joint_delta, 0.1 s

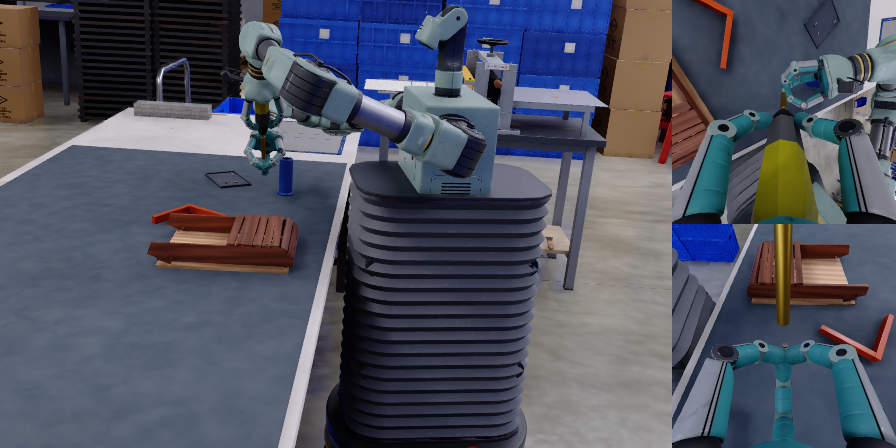R joints 58 60 -50 112 -85 75 -125, 452 -163 116, 7 82 -57, 84 -36 -41, 0, tips 0 -7 132, 6 4 133, -6 3 132. L joints 112 17 -86 91 -84 84 -30, 459 -83 261, -4 -50 -87, 16 -86 49, 27, tips 0 21 145, 18 -12 145, -18 -11 146. Torso joints 207. Base. Camera 482 1782 652, -11 -94 -33, -99 10 5

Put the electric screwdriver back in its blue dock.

R533506499482501541488500t500503498i497496497m504498497 L536515502478522540600485t499473485i469521477m534521473 B500500500
